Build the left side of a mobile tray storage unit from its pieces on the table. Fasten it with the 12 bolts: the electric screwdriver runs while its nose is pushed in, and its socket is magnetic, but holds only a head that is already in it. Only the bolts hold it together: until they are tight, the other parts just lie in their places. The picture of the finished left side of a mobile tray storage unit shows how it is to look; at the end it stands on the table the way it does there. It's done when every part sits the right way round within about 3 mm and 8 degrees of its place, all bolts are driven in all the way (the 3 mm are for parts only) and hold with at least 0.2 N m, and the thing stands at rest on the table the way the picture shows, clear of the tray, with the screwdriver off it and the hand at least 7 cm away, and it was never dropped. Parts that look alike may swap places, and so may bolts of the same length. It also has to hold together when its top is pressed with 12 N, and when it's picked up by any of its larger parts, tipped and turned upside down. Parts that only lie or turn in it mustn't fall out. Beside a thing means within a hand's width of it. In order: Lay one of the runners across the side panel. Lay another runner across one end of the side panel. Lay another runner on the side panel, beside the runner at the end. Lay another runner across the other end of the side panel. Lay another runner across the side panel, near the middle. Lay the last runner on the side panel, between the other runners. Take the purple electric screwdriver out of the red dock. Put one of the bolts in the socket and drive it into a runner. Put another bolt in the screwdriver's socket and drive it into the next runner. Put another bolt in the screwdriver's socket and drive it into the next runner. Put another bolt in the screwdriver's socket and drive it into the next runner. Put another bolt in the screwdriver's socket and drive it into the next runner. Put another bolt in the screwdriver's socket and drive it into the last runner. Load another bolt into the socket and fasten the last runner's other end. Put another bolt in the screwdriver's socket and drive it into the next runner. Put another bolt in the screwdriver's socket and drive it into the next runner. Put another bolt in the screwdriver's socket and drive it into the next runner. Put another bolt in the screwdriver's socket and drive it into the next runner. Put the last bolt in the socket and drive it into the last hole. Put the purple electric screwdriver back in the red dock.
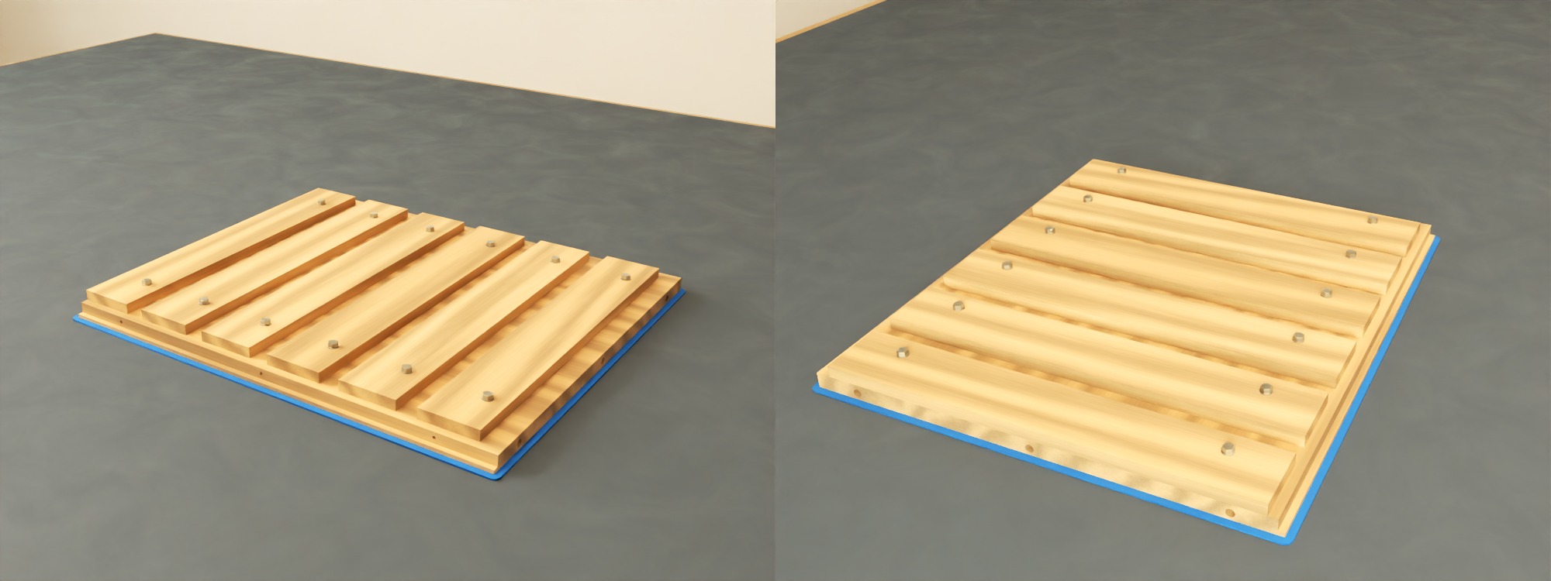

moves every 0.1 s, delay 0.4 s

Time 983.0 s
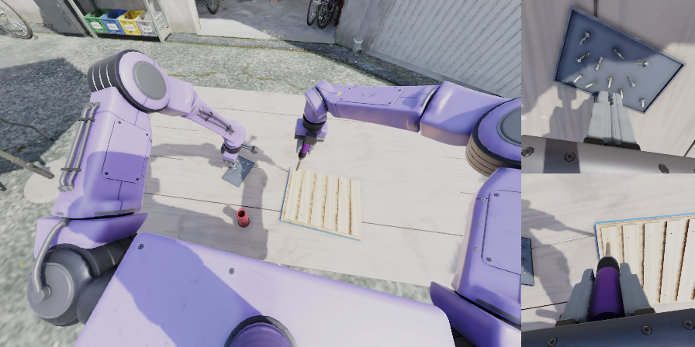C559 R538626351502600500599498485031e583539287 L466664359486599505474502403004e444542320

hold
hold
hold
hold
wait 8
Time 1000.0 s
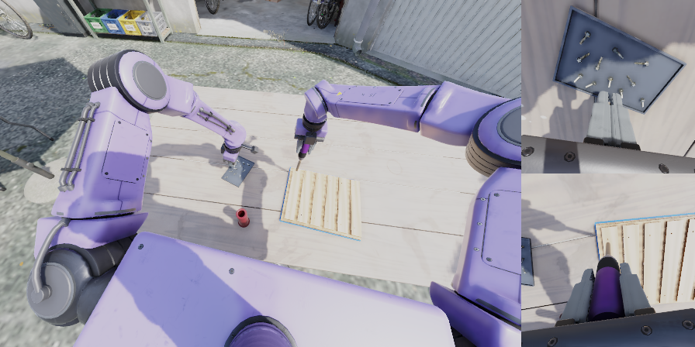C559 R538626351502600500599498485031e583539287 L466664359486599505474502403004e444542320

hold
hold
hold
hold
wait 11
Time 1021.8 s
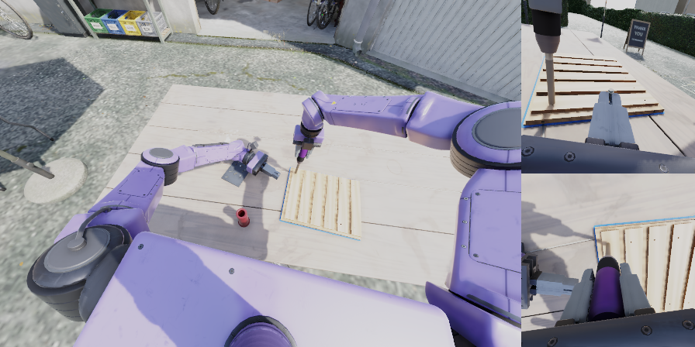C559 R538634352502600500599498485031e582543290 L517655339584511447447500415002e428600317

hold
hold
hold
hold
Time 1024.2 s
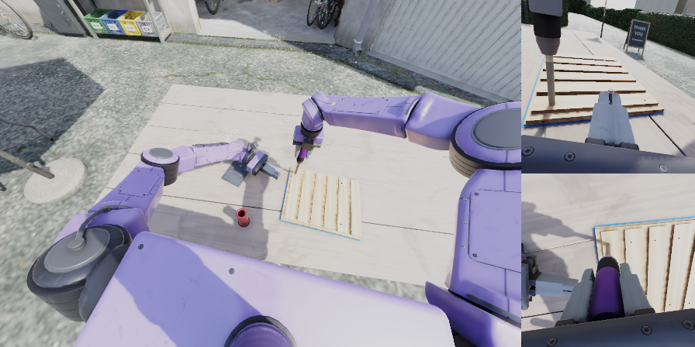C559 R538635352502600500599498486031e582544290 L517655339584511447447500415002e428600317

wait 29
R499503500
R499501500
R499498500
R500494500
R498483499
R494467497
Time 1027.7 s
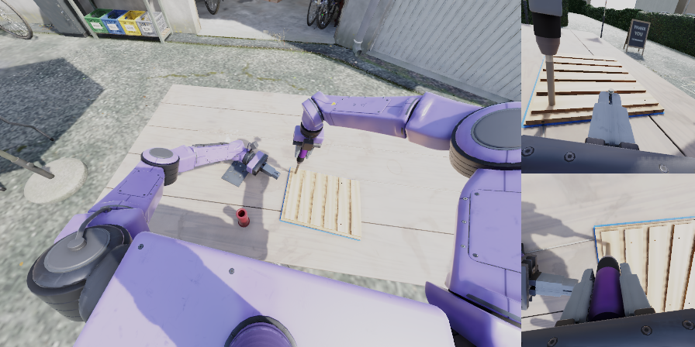C559 R538635352502600500599498485031e582544290 L517655339584511447447500415002e428600317

R488449493
R482440489
R477438486
R474441484
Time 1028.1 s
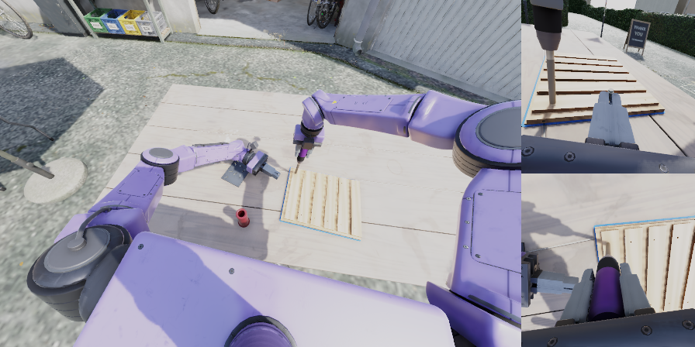C560 R537630351502600500599498485031e582541288 L517655339584511447447500415002e428600316

R470456481e487474488
R465478477
R464498476
R468509479
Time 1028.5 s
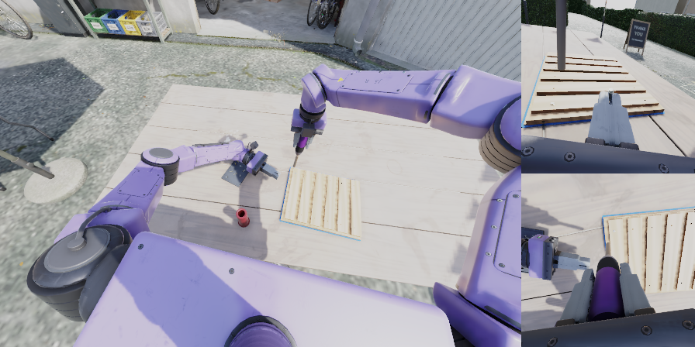C559 R531611348502600501599498485031e581531284 L517655339584511447447500415002e428600316

R479510486
R489506493
hold
R499500499
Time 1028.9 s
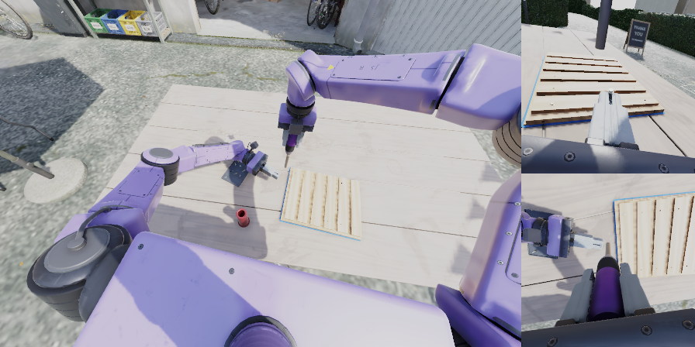C559 R520606341502600501599498485031e576527283 L517655339584511447447500415002e428600316

hold
hold
hold
L500500500
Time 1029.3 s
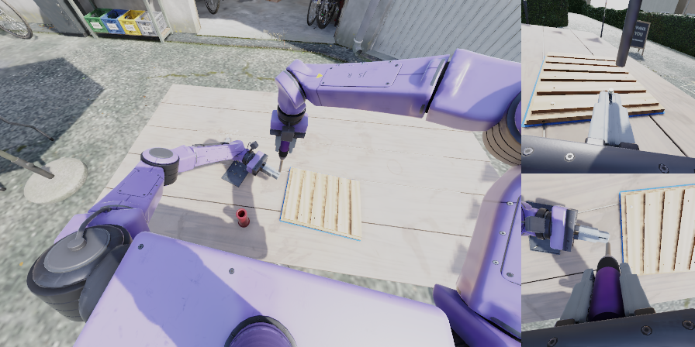C559 R517608339502600500599498485031e575527283 L517655339584511447447500415002e428600316

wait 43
R500502500
R500506501
R500512502
R500516503
R500516503
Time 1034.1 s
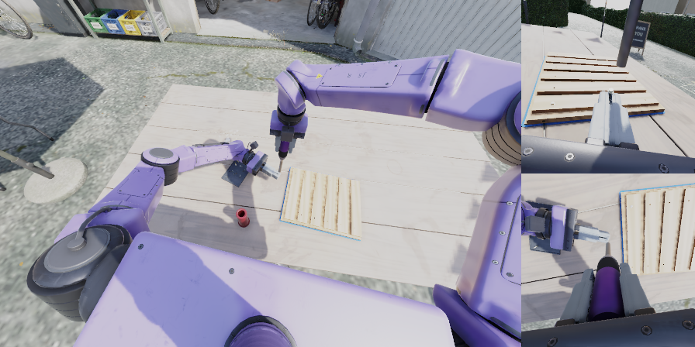C559 R516608339502600500599498485031e575527283 L517655339584511447447500415002e428600316

R500513502
R500510501
R500508500
R500507500
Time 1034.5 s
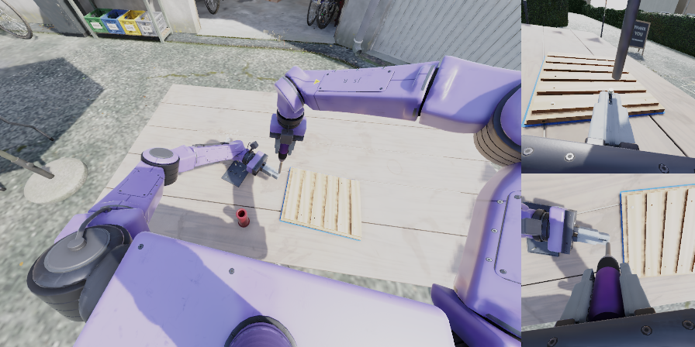C560 R517613340502600500599498485031e575530285 L517655339584511447447500415002e428600316

R500507500
hold
R500505500
hold
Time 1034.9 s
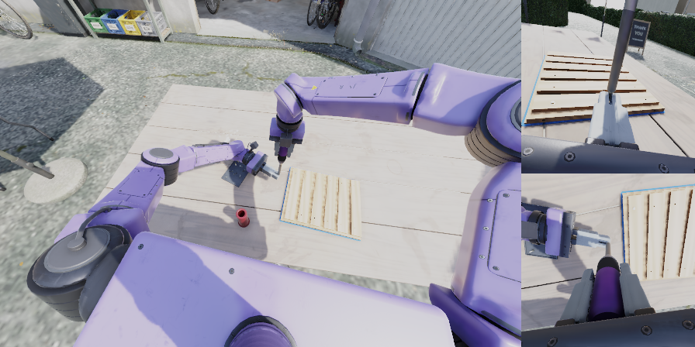C559 R517616340502600500599498485031e574531286 L517655339584512448447500415002e428600316

hold
hold
hold
R500501499
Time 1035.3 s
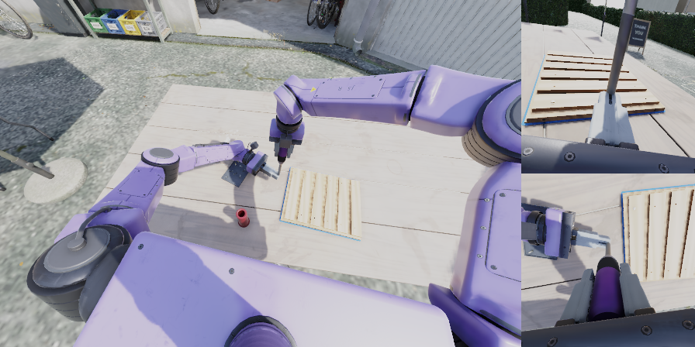C559 R516617340502600500599498485031e574532286 L517655339584512447447500415002e428600316

R500499499
R500498499
R500498500
hold
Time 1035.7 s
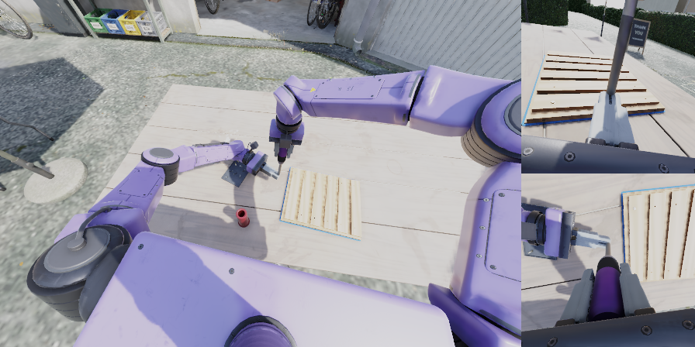C559 R516617340502600500599498485031e574532286 L517655339584512447447500415002e428600316

hold
hold
hold
hold
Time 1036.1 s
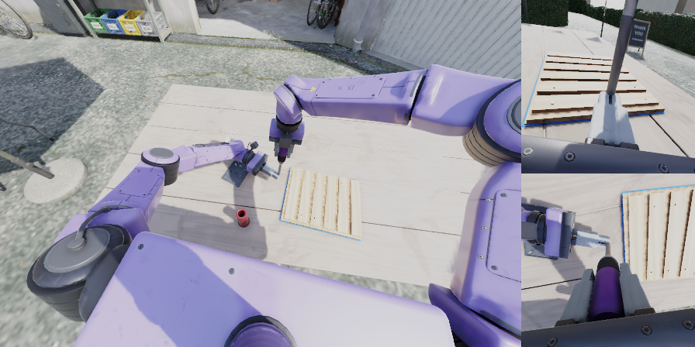C559 R517617340502600500599498485031e574531286 L517655339584511447447500415002e428600316

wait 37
L500499499500500499518
hold
hold
hold
R501496499 L497500502500501501500
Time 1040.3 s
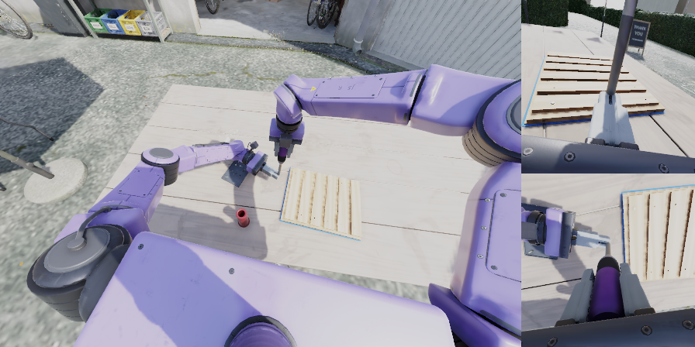C559 R516617340502600500599498485031e574531286 L517655339584511447447500415004e428600316

R502489499 L490499506
R507485501 L482499510502505503500
R519491504 L474502508507515509500
R534503508 L470505505513526515500
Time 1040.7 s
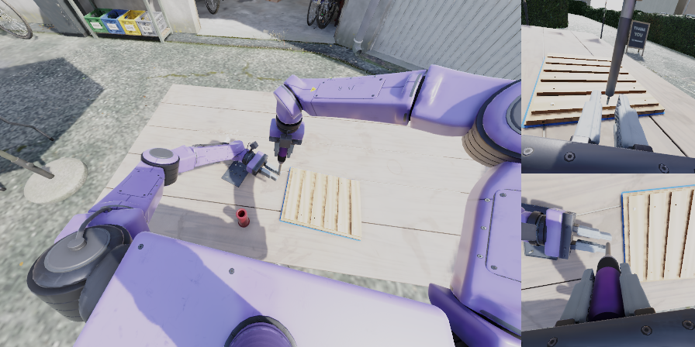C559 R517617340502600500599498485031e574531286 L517655339584511447447501415020e428600316

R547514511 L468508502518534518500
R554521513 L468509502522537519489
R555522513 L467510503525538517500
R551521512e522510496 L466509504527539515500
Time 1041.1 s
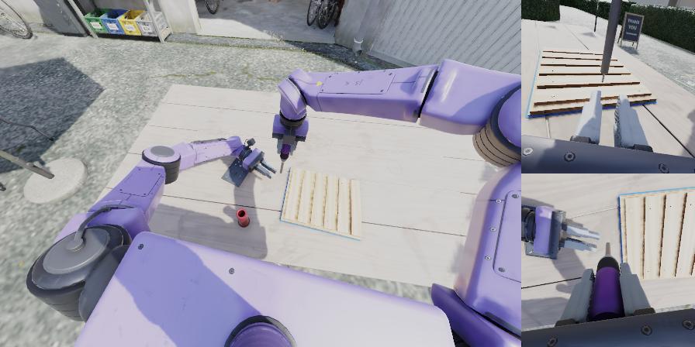C559 R522614341502600501599498485031e578530285 L510655342576520438436501423020e432597318

R544518510 L465509505528539512500e511475507
R536514508 L466508507529539509500
R526510505 L466508509529539505500
R517507503 L468507511530539502500
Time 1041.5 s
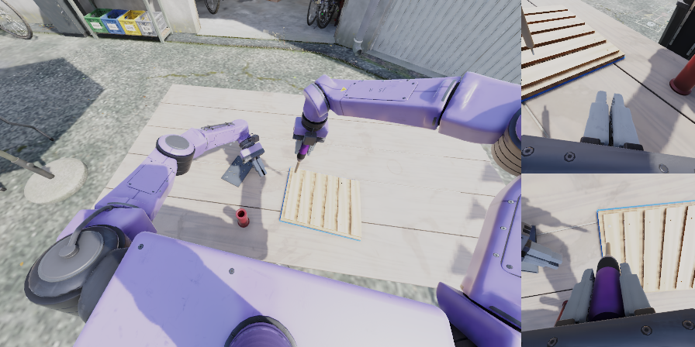C560 R539621345501600500599499485031e587534283 L498659343538551423410502456008e442590321

L469506511530540498500e470471505
L471505512530539495500
L473505513528539491500
L475505513527538489500
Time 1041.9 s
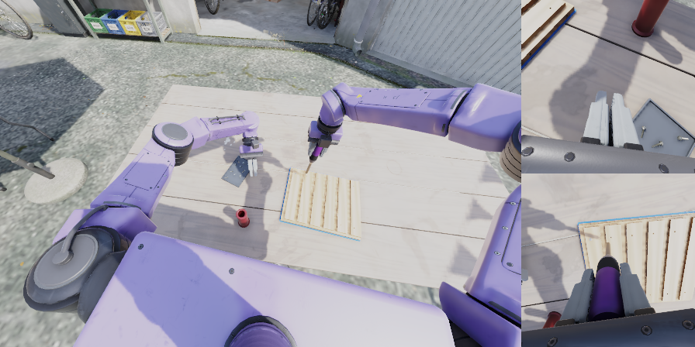C560 R549627348502600500599498485031e591537283 L487662346501577436400502500008e440581324

L476505513525538486500e447491489
Re500500500 L479504511523537484500
L482502510520533483500e445503480
L486500508516528485500
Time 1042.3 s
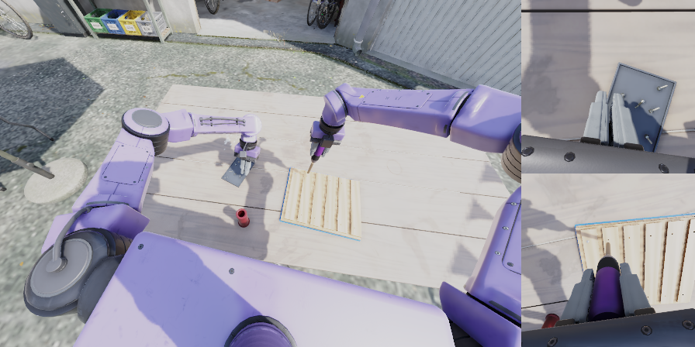C559 R550627348502600500599498485031e591537283 L478664350487594468410502544008e427572324

L489501505511520488500
L493501504507513492500
L497500502503507496500
L499500501
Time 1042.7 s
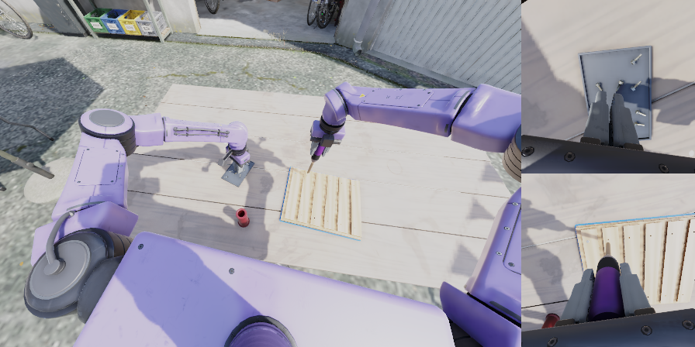C559 R550627348502600500599498485031e591537283 L472665354498600495435502576008e409572318

hold
hold
hold
hold
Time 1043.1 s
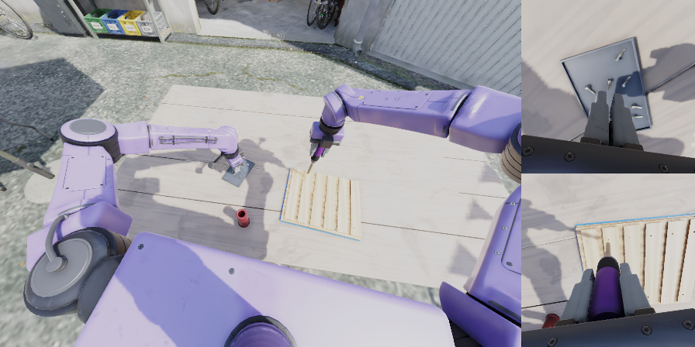C560 R550627348502600500599498485031e591537283 L471665355504600501445501584008e404573315

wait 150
L500501500
R501501500 L500504500500499500500
R501504501 L500509499
R501509501 L501514499500498500500
R501511502 L501517499500498500500
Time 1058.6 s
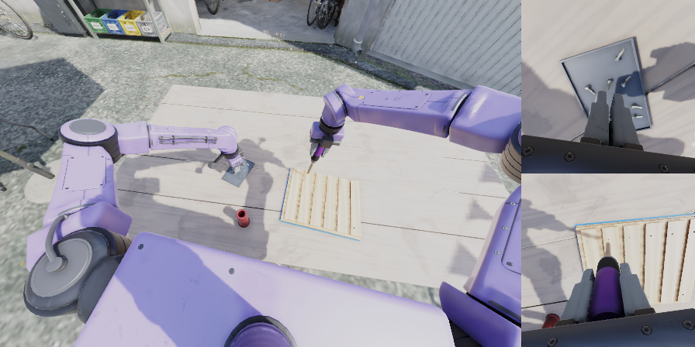C559 R550627348502600500599498485031e591537283 L470665355504600501445501584008e404573315

R500510501 L501515500
R500508501 L500511500
R500506500 L500507500
R500505500 L500505499
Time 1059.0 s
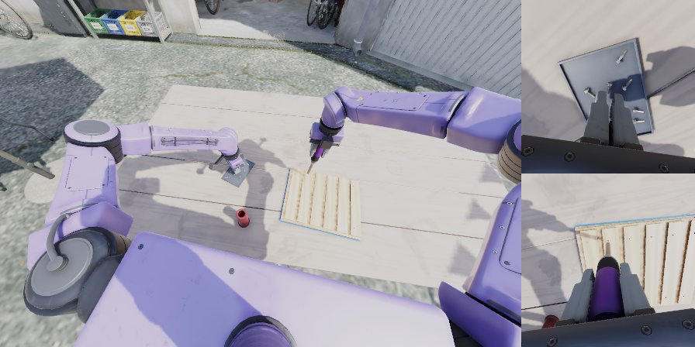C559 R550630348502600500599498485031e591539284 L471669355504600501443502582008e405575316

R500504500 L500503499
L500502500e499504499
R500501500
R500500500
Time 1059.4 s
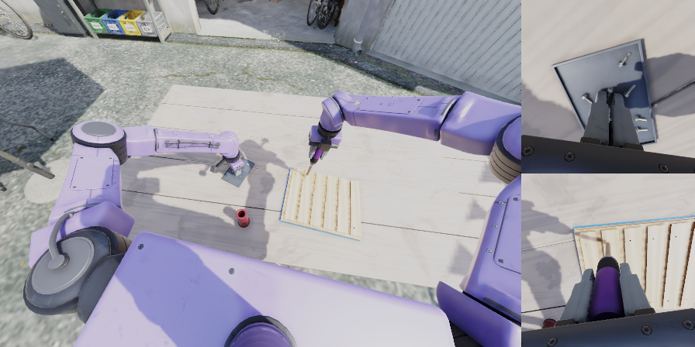C559 R550632349502600500599498485031e591540284 L471673355504600501443502582008e406576316

hold
hold
hold
hold
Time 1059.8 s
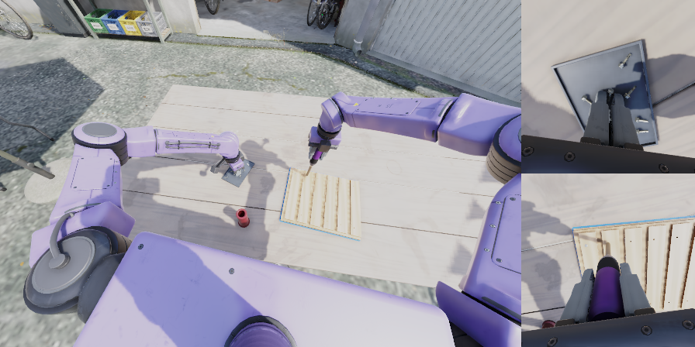C559 R550633349502600500599498485031e591541285 L471673355504600501443502582008e406577316

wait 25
L500501500500499500492
R500500500
R500501500
R500503500
R500504500
R500505500
R500506500 L500499500
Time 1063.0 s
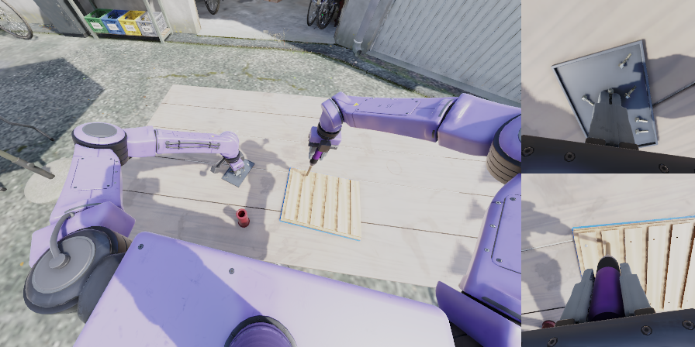C559 R550633349502600500599498485031e591541285 L471673355504600501442502582002e406577316

R500506500 L500492500
L502484499498496502500
L508482496493487508500
L514485492487476514500
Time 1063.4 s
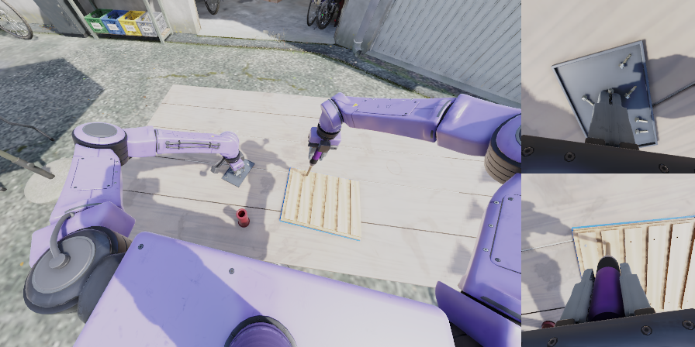C559 R551634349502600500599498485031e591541285 L471673355504600501442501582002e406577316

L520491490482468518500e552496521
R501505500 L524493488478464518500
L527494487475463516500
L528493485473463514500
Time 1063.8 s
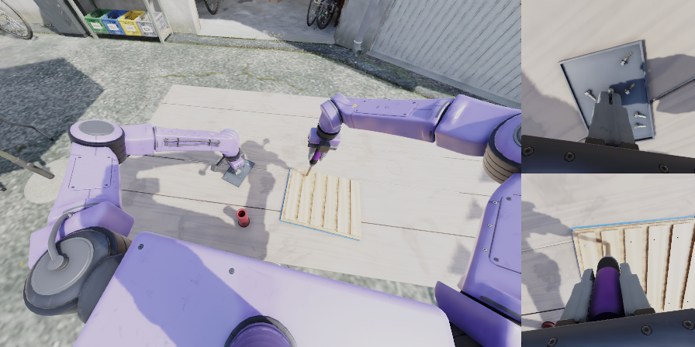C559 R551634349503600500599498485031e591541286 L472668354500600497436502577002e411573319

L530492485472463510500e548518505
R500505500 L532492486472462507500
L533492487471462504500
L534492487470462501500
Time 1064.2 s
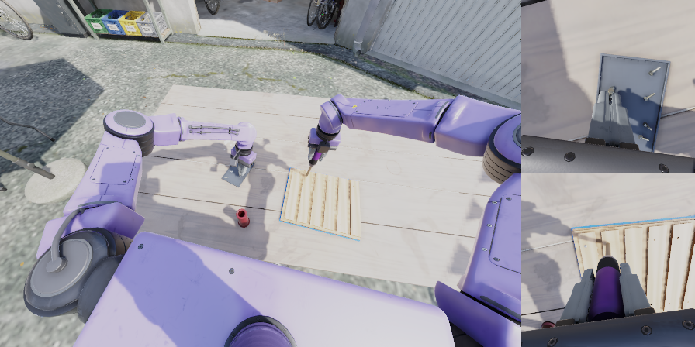C559 R550635349502600500599498485031e591542285 L479666350487594470410502544002e429575324

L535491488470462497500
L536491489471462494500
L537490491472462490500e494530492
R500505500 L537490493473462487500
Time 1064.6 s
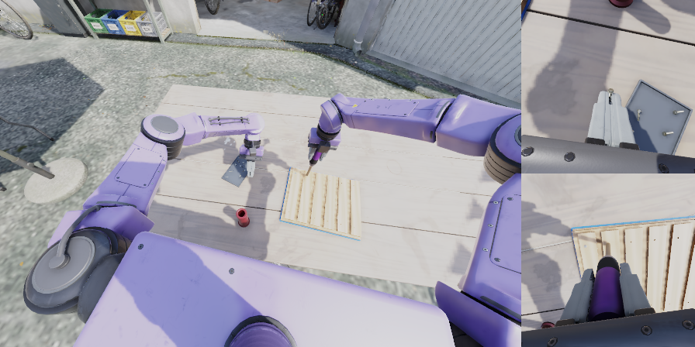C559 R550634349502600500599498485031e591541285 L489663345500578438400501501003e442582324

L537490495474462484500
L535489497476463483500
L531490499480466483500
L526491500485471484500
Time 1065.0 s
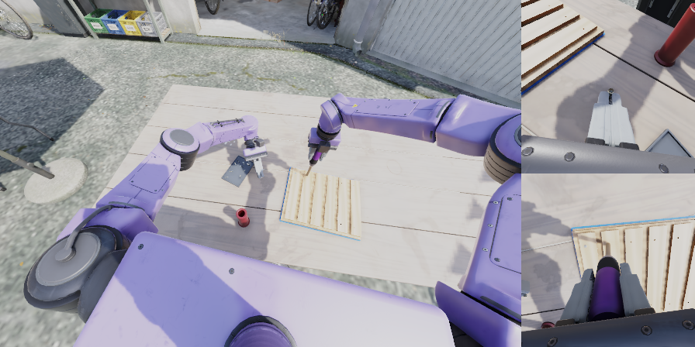C559 R550634349502600500599498485031e591541285 L501660341535553423409501459002e443591321

L519494501490478488500
R500505500 L512496501494485491500
L506498501497492495500
hold
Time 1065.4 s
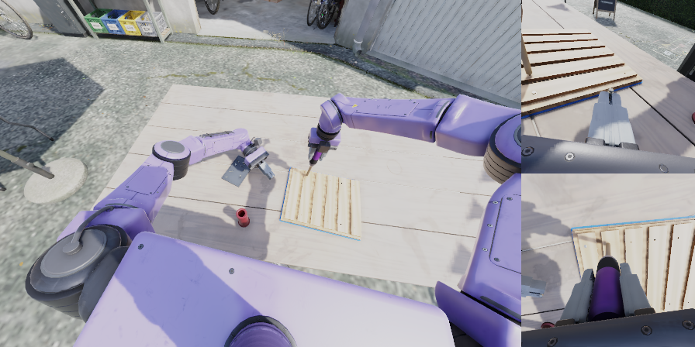C559 R551634349502600500599498485031e591541285 L513656339572523435433500426002e433598318

hold
R500505500
hold
hold
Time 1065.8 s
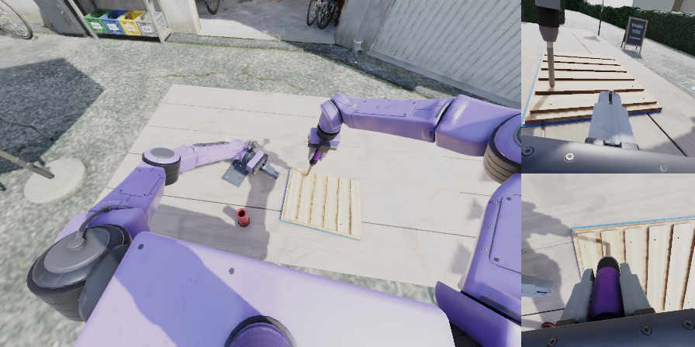C559 R550634349502600500599498485031e591541285 L517655339584511447446500416002e428600317

R500505500
hold
hold
R500505500
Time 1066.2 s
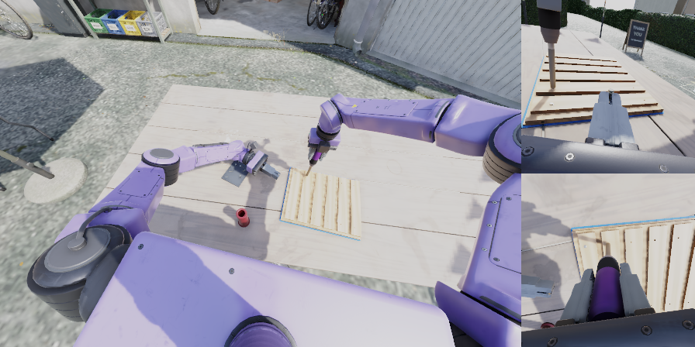C559 R550634349502600500599498485031e591541285 L517655339584511447447500415002e428600317

hold
hold
hold
R501505500
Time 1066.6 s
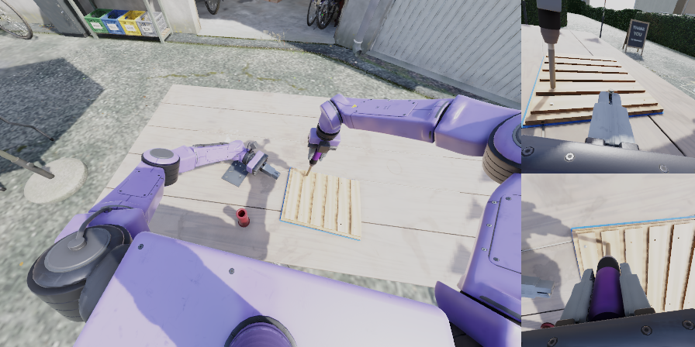C559 R550635349502600500599498485031e591542286 L517655339584511447447500415002e428600317

hold
hold
R500505500
hold
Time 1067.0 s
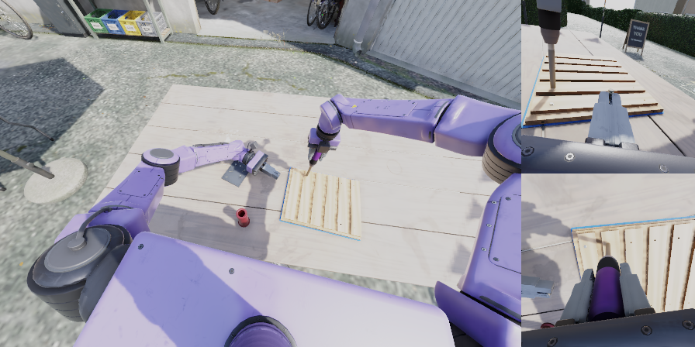C559 R550635349502600500599498485031e591542286 L517655339584511447447500415002e428600317

hold
hold
hold
hold
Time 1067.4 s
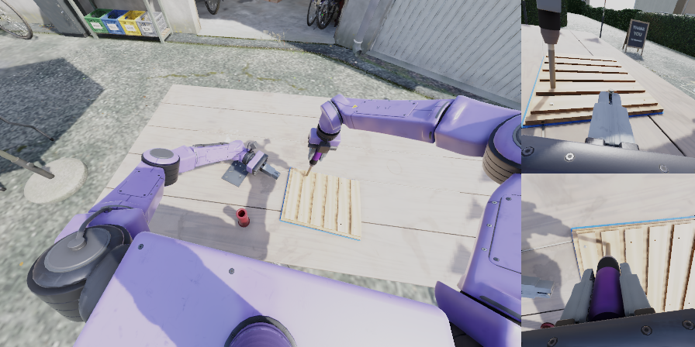C559 R551635349502600500599498485031e591542286 L517655339584511447447500415002e428600317

hold
hold
hold
hold
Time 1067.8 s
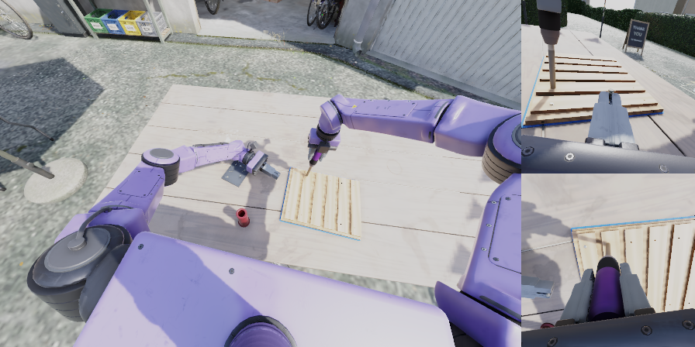C559 R551635349502600500599498485031e591542286 L517655339584511447447500415002e428600317

hold
hold
hold
hold
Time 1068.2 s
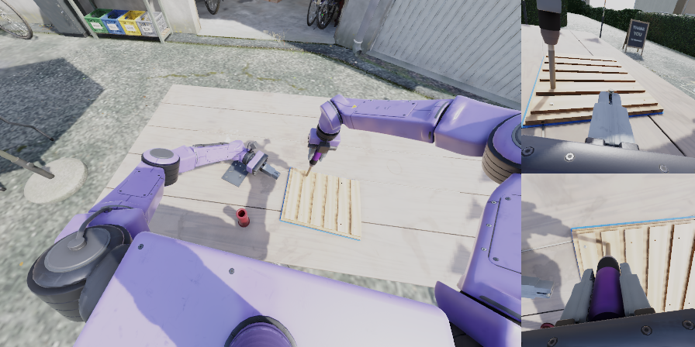C559 R551635349502600500599498485031e591542286 L517655339584511447447500415002e428600317

hold
hold
hold
hold
